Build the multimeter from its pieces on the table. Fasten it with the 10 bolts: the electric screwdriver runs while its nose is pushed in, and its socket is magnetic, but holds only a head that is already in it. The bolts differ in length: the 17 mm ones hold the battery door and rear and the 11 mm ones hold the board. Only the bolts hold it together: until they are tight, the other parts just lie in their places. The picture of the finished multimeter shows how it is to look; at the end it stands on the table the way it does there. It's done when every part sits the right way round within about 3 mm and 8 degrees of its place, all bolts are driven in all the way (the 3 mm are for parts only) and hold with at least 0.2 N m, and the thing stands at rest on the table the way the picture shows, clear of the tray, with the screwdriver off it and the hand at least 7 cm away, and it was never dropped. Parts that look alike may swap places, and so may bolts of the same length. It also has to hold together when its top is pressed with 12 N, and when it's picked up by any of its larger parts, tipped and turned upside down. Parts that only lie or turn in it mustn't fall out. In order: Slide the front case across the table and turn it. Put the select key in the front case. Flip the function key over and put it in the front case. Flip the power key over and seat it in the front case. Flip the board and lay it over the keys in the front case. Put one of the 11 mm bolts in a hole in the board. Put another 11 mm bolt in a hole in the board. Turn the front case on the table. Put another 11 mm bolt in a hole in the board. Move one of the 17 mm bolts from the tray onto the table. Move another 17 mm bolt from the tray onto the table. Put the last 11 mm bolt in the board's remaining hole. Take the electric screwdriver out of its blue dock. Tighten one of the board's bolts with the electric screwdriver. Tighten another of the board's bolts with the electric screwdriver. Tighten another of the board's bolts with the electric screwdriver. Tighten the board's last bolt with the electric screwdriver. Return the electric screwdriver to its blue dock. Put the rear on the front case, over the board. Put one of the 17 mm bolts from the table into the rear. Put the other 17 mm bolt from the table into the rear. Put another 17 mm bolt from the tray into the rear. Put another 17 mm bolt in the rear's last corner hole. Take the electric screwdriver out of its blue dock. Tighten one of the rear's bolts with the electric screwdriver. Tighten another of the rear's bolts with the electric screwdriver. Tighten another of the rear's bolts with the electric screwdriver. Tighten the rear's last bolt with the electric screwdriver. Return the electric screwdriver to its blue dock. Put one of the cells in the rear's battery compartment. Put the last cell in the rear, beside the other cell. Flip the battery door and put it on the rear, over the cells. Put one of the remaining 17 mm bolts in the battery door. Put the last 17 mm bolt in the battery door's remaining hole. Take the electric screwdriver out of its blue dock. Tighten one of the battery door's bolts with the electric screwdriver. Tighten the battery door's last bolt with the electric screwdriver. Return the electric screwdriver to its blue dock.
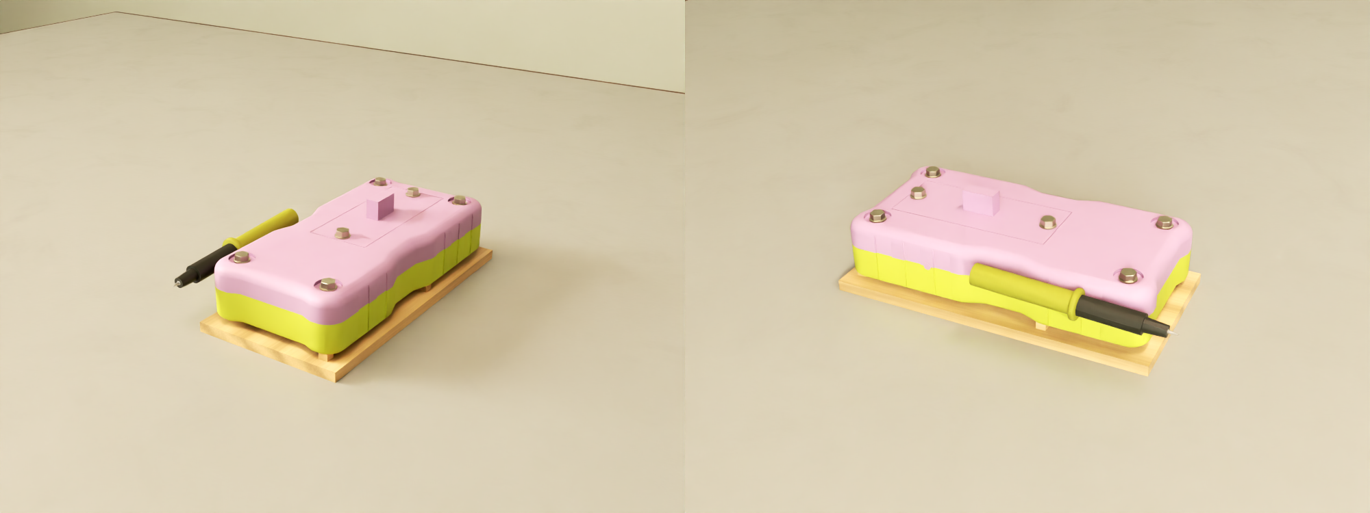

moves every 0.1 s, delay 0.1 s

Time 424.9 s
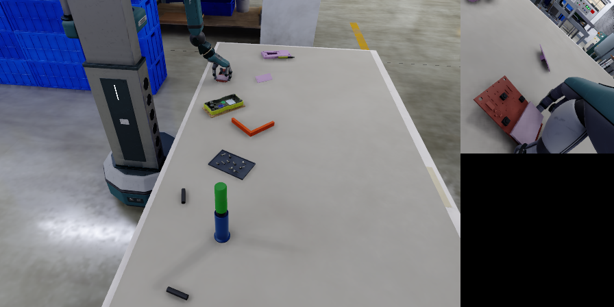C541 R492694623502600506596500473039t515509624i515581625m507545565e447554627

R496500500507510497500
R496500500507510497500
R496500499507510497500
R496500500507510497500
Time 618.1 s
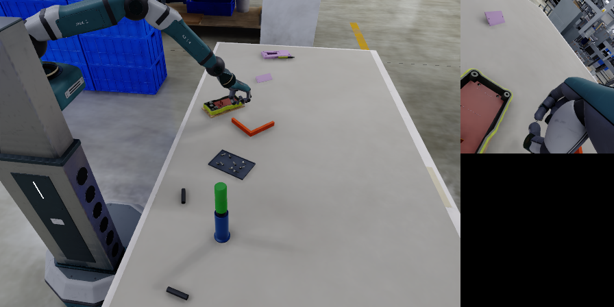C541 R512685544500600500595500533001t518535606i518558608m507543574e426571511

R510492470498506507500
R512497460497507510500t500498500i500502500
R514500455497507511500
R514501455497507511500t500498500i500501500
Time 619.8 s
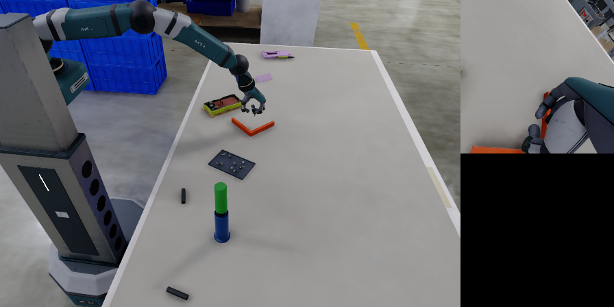C541 R522683525475597497596526515005t518532606i518561607m507543574e432579507

B558500502
R500500501500499500500 B551500502
B539500501
R500499498500500500500 B524500500
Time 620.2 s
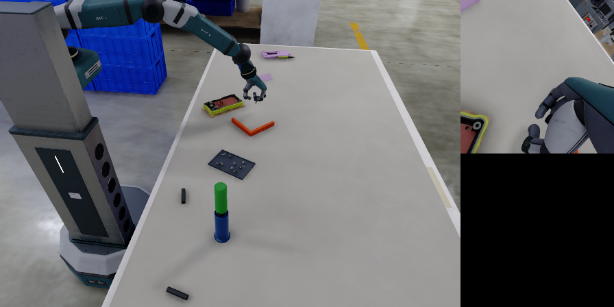C541 R525683550475597496595526515005t518532606i518561607m507543574e436579531

R500499496
hold
hold
R500500501
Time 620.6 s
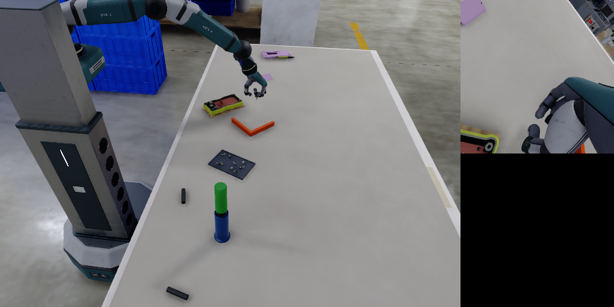C541 R526683555475597496595526515005t518532606i518561607m507543574e437580537

hold
hold
hold
hold
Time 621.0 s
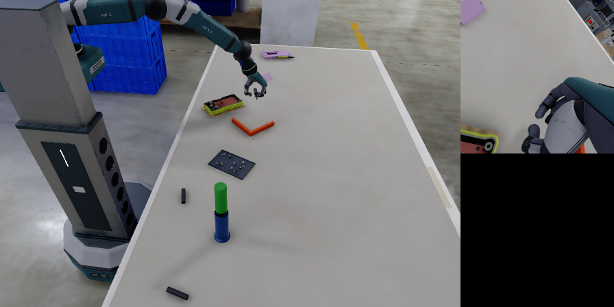C541 R526683555475597496595526515005t518532606i518561607m507543574e437580537

hold
hold
hold
R500506499
R500515498
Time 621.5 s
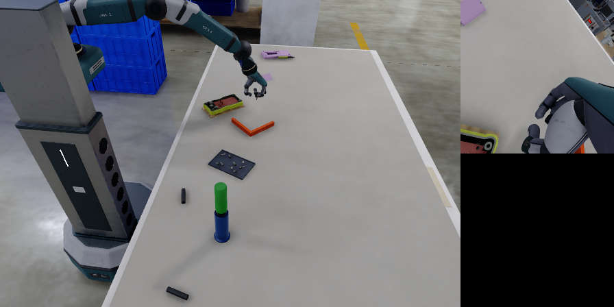C541 R526683555475597496595526515005t518532606i518561607m507543574e437580537

R500516497
R500509498
hold
hold
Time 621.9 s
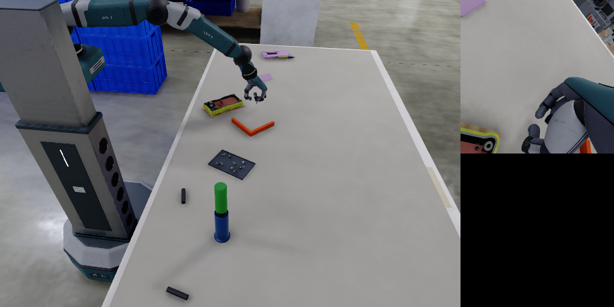C541 R526687554475597496595526515005t518532606i518561607m507543574e437584536

hold
hold
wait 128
R496499495500501498500
R489496485501503496500
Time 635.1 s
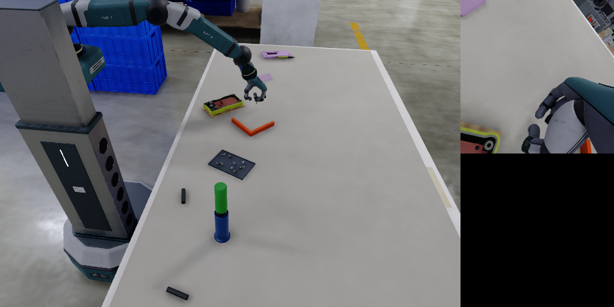C541 R526687554475597496595526515005t518532606i518561607m507543574e437584536

R483494476501504493500
R479493471501504492500
R476495471501504492500
R475496472501504493500
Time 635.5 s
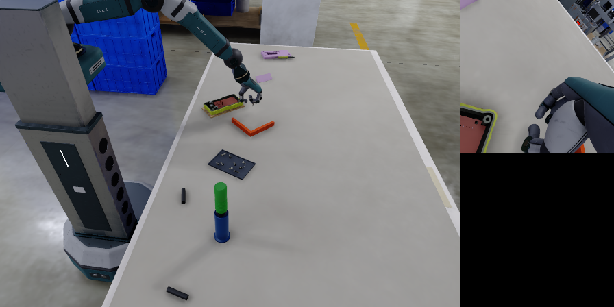C541 R520686546483599498598517511005t518532606i518561607m507543574e436570532

R472498475500504494500
R470501477500504496500
R468503480500503497500
R468505482500503498500
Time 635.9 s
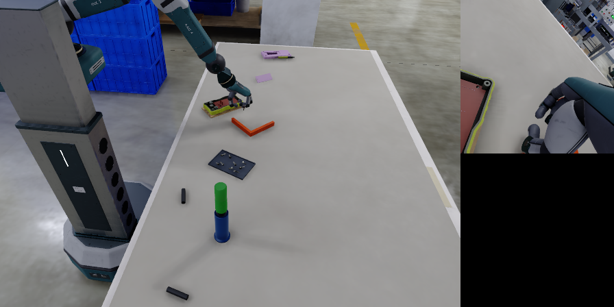C541 R509685535493600500600507505005t518532606i518561607m507543574e433559527

R467505484500503499500
R467505485500503499500
R466505485500503498500
R466505484500503498500
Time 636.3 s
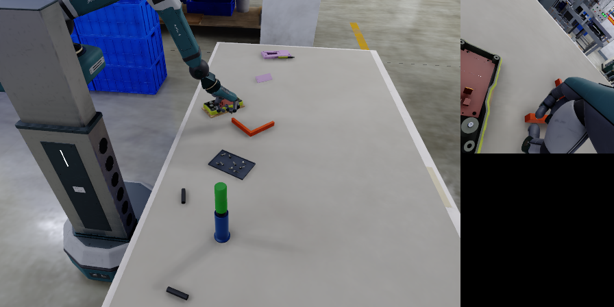C541 R497686529495600500600505501005t518532606i518561607m507543574e430553524

R466505484500503499500
R467505484500503499500
R469504486500503498500
R471504487500503499500
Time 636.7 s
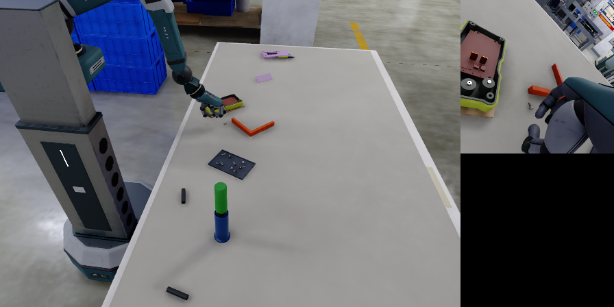C541 R483688523498600500600502497005t518532606i518561607m507543574e429551521

R479503490500502499500
R489502495500501500500
R497501498
hold
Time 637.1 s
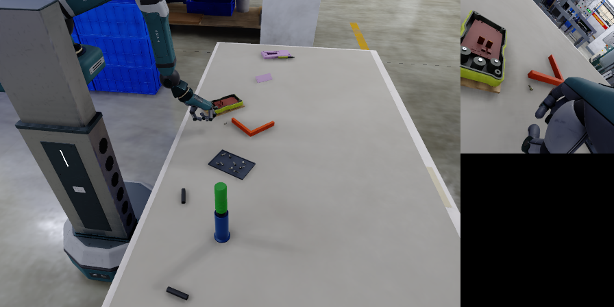C541 R473690519500600500600500493005t518532606i518561607m507543574e429550518

hold
hold
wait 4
R499502500t500499500i500502500
R497506500
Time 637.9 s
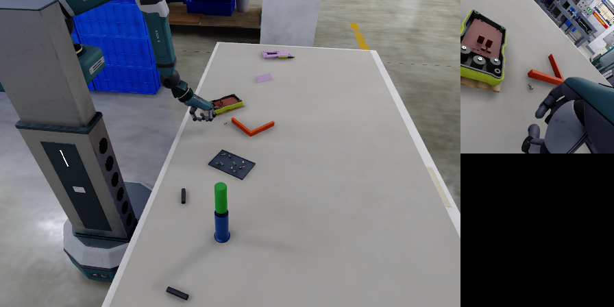C541 R473690519500600500600500493005t518532606i518561607m507543574e429550518

R496509500t500497500i499503500
R496510500t500498500
R499510500
R502509500
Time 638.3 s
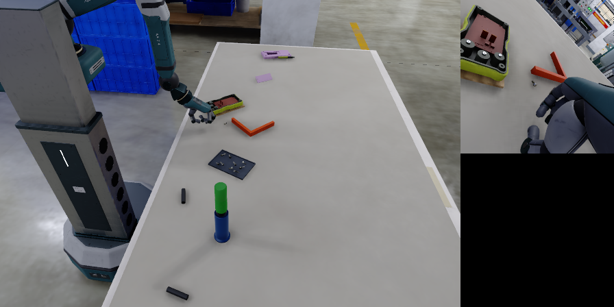C541 R471693519500600500600500493009t518530606i518564607m507543574e430553518

R505508500
R507507499
R508502499
R510494499
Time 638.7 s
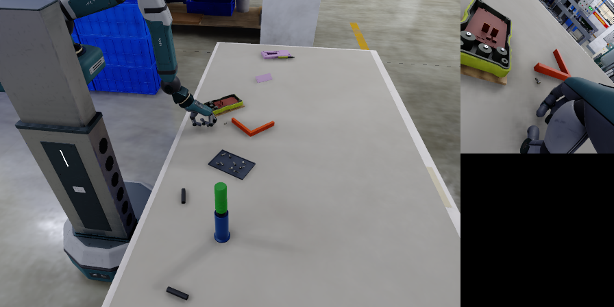C541 R473696519500600500600500493009t518530606i518565608m507543574e432557518

R507488494498498502500i500499500
R503487484495495506500
R499489477493493509500t500501500
R498492477493492510500t500504499i501497499m500500498
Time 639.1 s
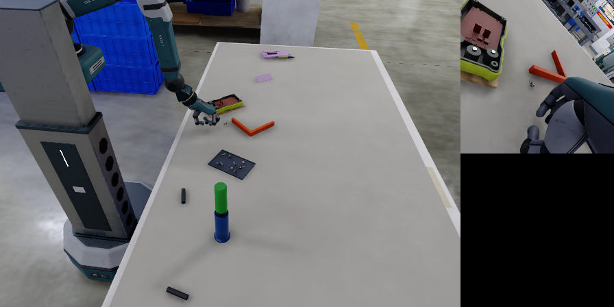C541 R476694517498600498600502495009t518530606i518564608m507543574e430553516

R498495482495494507500t500506498i501495498m500500497
Rt500506498i501495498m500500497
Rt500498501i500502501m499500502
R500500499500500501500i499504502
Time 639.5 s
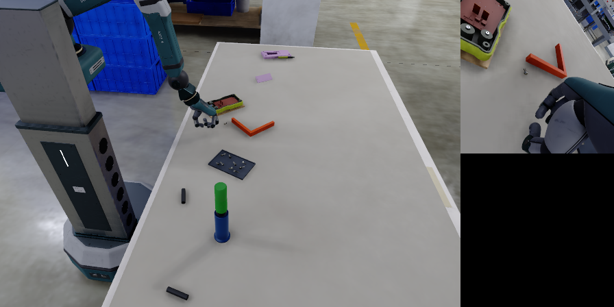C541 R474691508487599489599513503002t518535604i519560606m507543571e428550513

hold
R500500500500500500500m500500501
hold
hold
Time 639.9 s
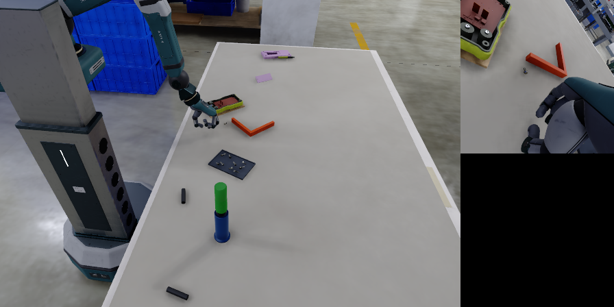C541 R474691508486598489599514503007t518532606i518563608m506543574e428550513

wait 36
R500496500
R500484499
R500471502i500499500
R503463510500497499500
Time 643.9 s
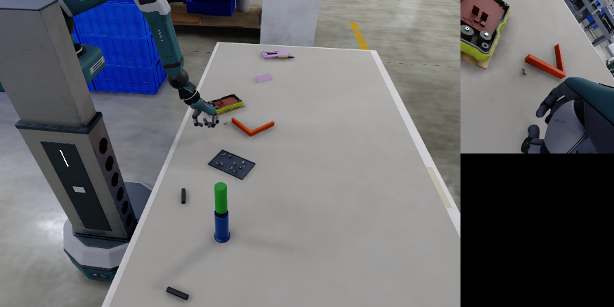C541 R474688508487598489599514503007t518531606i518563608m506543574e427548513

R507465521499494497500t500501500
R510479535499491495500i500499500
R513493545500489494500
R515500549500489494500t500502499i500497499m500500499
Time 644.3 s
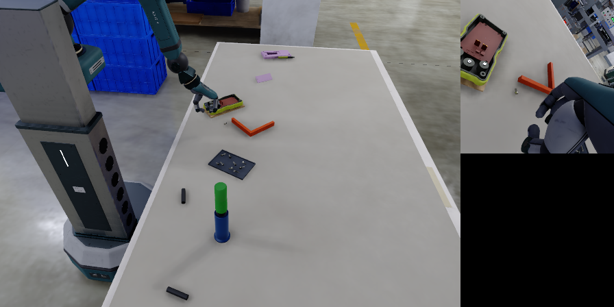C541 R477675516492599487599510511006t518532606i518563608m506543574e421538518

R516500550500489493500t500505498i501495498m500500497
R516500551500489493500t500507497i501493496m500500497
R516500552501489493500t500505499i501496498m500500497
R516501552501490493500t501504499i501496499m500500497
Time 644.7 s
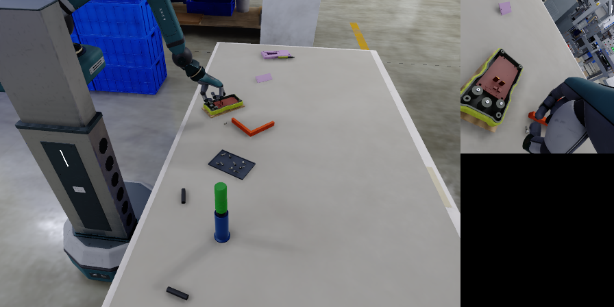C541 R484675536503599486596501527000t518536604i519558606m506543572e423541529

R514503548501490493500t500502500i500498500m500500497
R510511534501493494500t500495503i499504503m500499503
R505517520t499494503
R501513509501499499500
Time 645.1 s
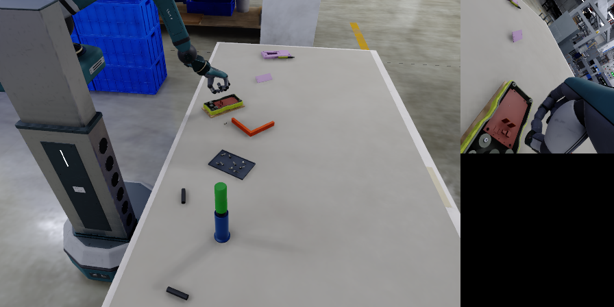C541 R491677554514598488592492539000t518539604i519556606m506543569e425546538

Rm500501502
hold
hold
Rm500501501
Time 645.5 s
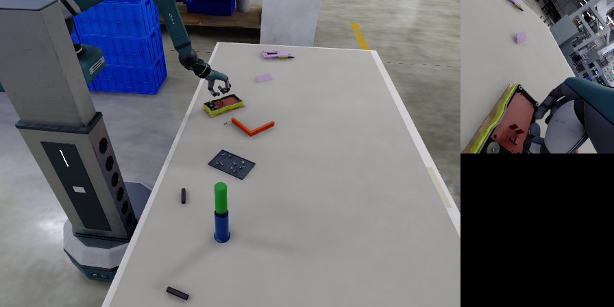C541 R491680556515598489591491540002t518534607i518560608m506543573e426549540

hold
R500500500
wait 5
R500502500
R499508501
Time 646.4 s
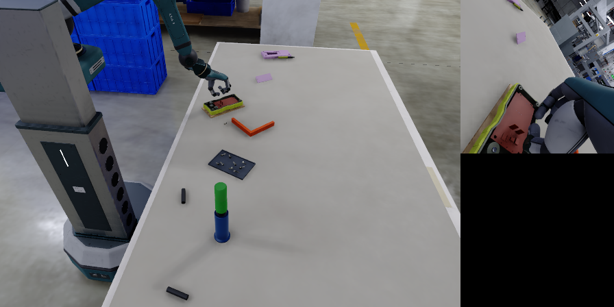C541 R491681556515598489591491540003t518534607i518560608m506544574e426549540

R498515503
R498517504
R499515504501500500500
hold
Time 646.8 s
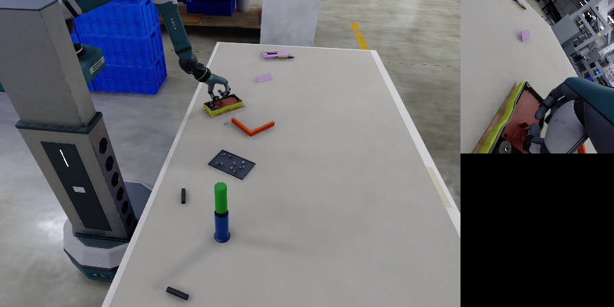C541 R491685557515598489591491540003t518534607i518560608m506544574e428553541

hold
R500500500
hold
hold
R499502500
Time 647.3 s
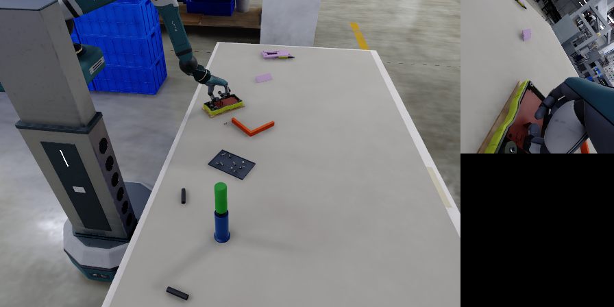C541 R491688557515598490591491540003t518534607i518560608m506544574e429555541

R499506500
R499507501
R499506501
R500504500
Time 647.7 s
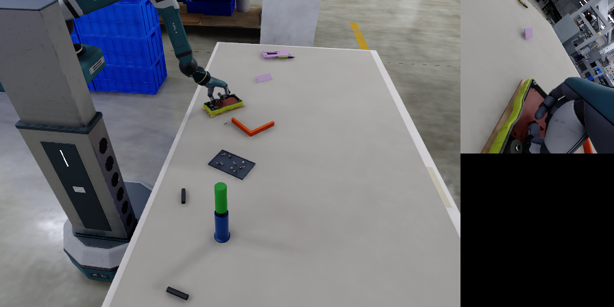C541 R490690557514598490591491540003t518534607i518560608m506544574e430556541

hold
hold
Rt500502500i500498500
Rt500505500i500495500
hold
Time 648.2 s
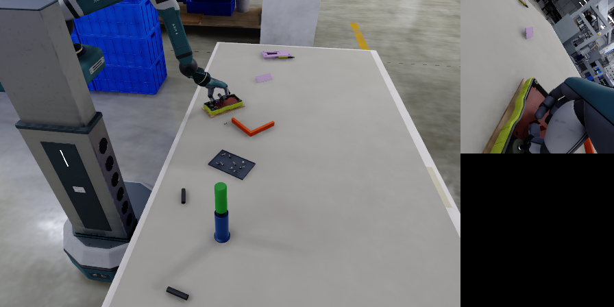C541 R490691557515598490591491540002t518534607i518559608m506544574e430557541

Ri501495500
Ri501495500
Rt500501500
Rt500503500i500500499
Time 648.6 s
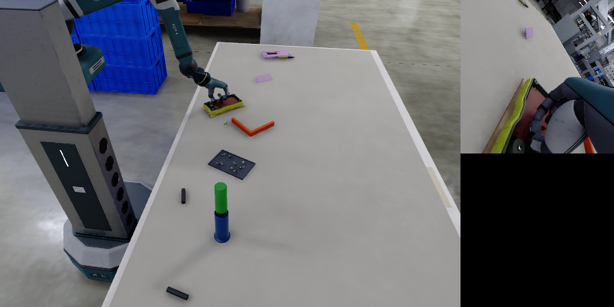C541 R490691557515598490591491540000t518539607i519554608m506544574e430557541

Rt500504499
Rt500501498i500497498m500500499
Rt501503497i501493497m500500497
Rt501505496i502491495
Rt501507496i502491495m500500497
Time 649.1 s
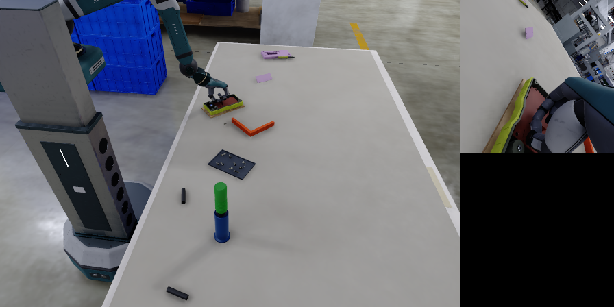C541 R490691557515598490591491540000t518540606i519552608m506544573e430557541

Rm500500497
Rm500500497
Rm500500497
Rm500500497
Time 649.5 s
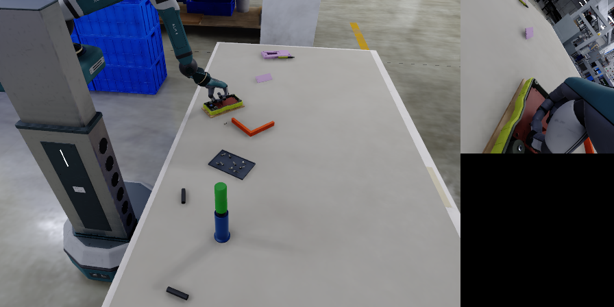C541 R490691557515598490591491540000t517540606i519551608m506544569e430557541

Rm500500497
Rm500500497
Rm500500497
Rm500501498
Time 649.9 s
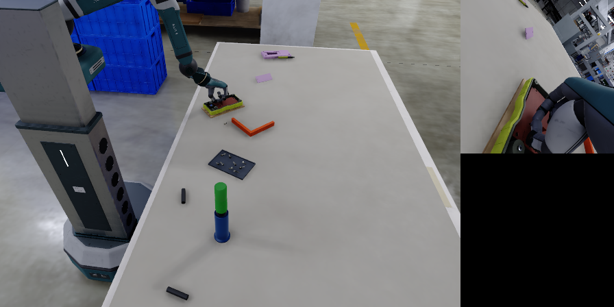C541 R490691557515598490591491540000t517540606i519551608m506544565e430557541

Rm500501498
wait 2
R500500500499499500500
R501500501498498500500
hold
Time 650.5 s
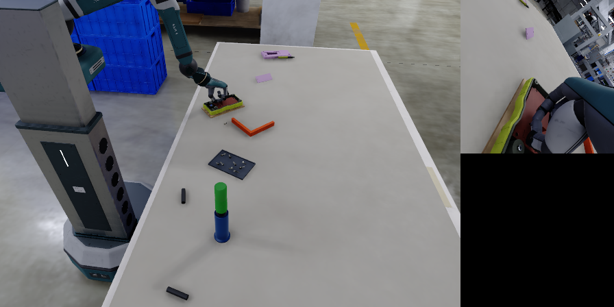C541 R490691557515598489591491541000t517540606i519551608m506545562e430557541

hold
hold
hold
Rt502508496
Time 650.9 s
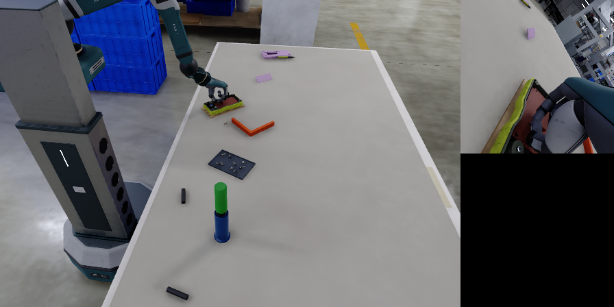C541 R491691558515598488590491542000t517540606i519551608m506545562e430557542

Ri502492495
hold
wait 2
Rt501508496
R500502499500500500500
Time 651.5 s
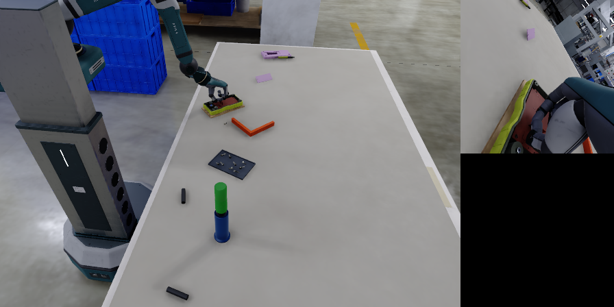C541 R491690558515598489590491542000t517541605i519549607m507545563e430557542

Rt501507498i501495497
hold
Rt503507498i501494496m500500501
hold
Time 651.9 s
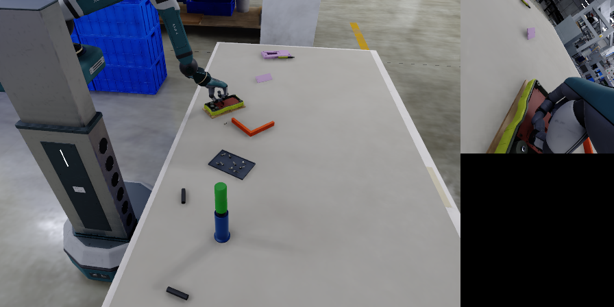C541 R490691557515598488590491542000t515544604i520547606m506545562e430557541

hold
hold
hold
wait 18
R500500500501501500500
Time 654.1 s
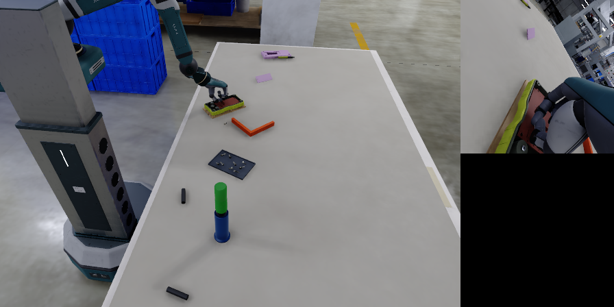C541 R490691558515598488590491542000t514545604i520546606m506545563e430557541

hold
R500500500500500500500
hold
hold
hold
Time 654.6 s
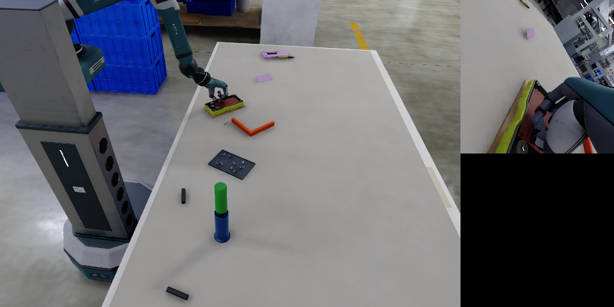C541 R490690558515598489591491541000t514545604i520546606m506545563e430557541

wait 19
R500500499500501500500
hold
hold
R499500500
hold
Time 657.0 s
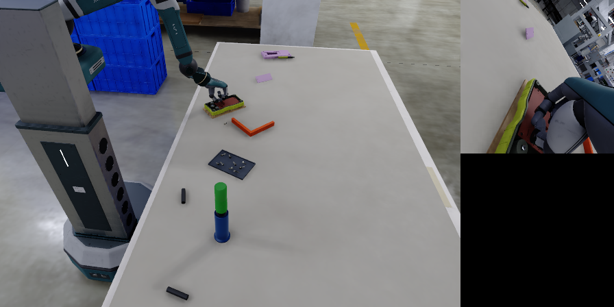C541 R490690557515598489591491541000t514545604i520546606m506545563e430557541

Rt503497503i499504502m500499502
Rm500499506
Rm500499507
Rt504500500i500501499m500500506
